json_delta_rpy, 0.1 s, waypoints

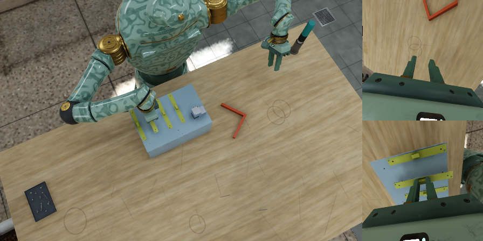R 419 -212 180, -1 0 -100, -100 -1 1, 17. L 451 368 213, 46 -15 -88, -89 -6 -45, 32. Base. Camera 862 -271 1384, -29 13 -95, 43 90 0

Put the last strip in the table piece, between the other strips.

{"right": {"position": {"x": 1.6, "y": 1.5, "z": -12.2}, "rotation": {"roll": -0.2, "pitch": 0.2, "yaw": -0.3}, "grip": 0.00}, "left": {"position": {"x": -0.5, "y": -0.4, "z": 0.7}}, "base": {"forward": 0.0, "left": -0.3, "turn_left": 0.0}}
